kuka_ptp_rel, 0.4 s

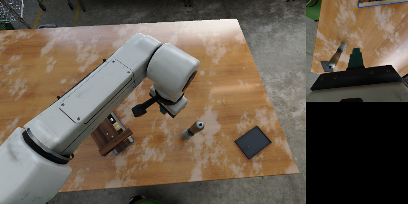R joints -93 75 99 109 -73 -87 8, 653 229 258, 1 0 -100, 44 90 0, 0. Torso joints 570. Base. Head 20 68. Camera 496 215 705, 35 13 -93, 34 -94 0

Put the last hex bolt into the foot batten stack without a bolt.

PTP_REL {A1 2.54, A2 2.23, A3 -0.13, A4 3.12, A5 -1.90, A6 -0.25, A7 6.34}
